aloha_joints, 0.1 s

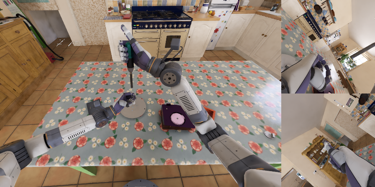R joints 42 14 -34 115 64 -32 76, 494 98 1224, -23 96 16, 96 20 19, 0, tips 67 94 79, 22 42 73, 5 38 69, -11 35 67, -27 38 68. L joints 34 44 -67 100 43 20 101, 518 20 939, -3 -98 17, -100 3 0, 0, tips 18 -41 106, 19 -53 107, 7 -45 63, -10 -43 56, -22 -42 51. Torso joints 679. Base. Camera 130 0 1390, 68 0 -73, 0 -100 0
[0.589, 0.772, -1.173, 1.751, 0.758, 0.349, 1.765, 0.00, 0.018, -0.041, 0.106, 0.019, -0.053, 0.107, 0.007, -0.045, 0.063, -0.010, -0.043, 0.056, -0.022, -0.042, 0.051, 0.728, 0.251, -0.596, 2.004, 1.109, -0.564, 1.322, 0.00, 0.067, 0.094, 0.079, 0.022, 0.042, 0.073, 0.005, 0.038, 0.069, -0.011, 0.035, 0.067, -0.027, 0.038, 0.068, 0.679, 0.000, 0.000, 0.000]

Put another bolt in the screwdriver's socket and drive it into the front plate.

[0.585, 0.772, -1.169, 1.753, 0.760, 0.347, 1.760, 0.00, 0.018, -0.047, 0.102, 0.020, -0.047, 0.104, 0.007, -0.045, 0.063, -0.010, -0.043, 0.056, -0.021, -0.041, 0.051, 0.657, 0.289, -0.608, 2.007, 1.100, -0.514, 1.266, 0.00, 0.064, 0.096, 0.079, 0.022, 0.042, 0.070, 0.005, 0.039, 0.064, -0.012, 0.037, 0.063, -0.027, 0.039, 0.064, 0.679, 0.000, 0.000, 0.000]
